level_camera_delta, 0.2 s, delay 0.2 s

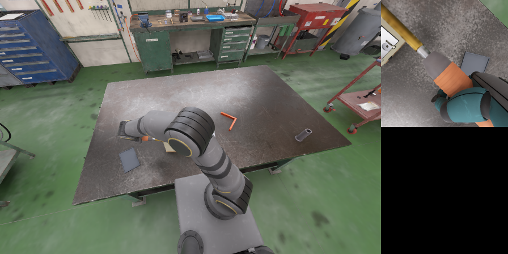R -265 575 391, -8 47 88, -24 85 -47, 0, tips 30 55 85, 17 30 60, 5 29 59. Base. Camera 1543, 0 80 59, 100 0 0

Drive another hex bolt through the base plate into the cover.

R493505512499500499500t499503498i501508486m500510487 B500500500
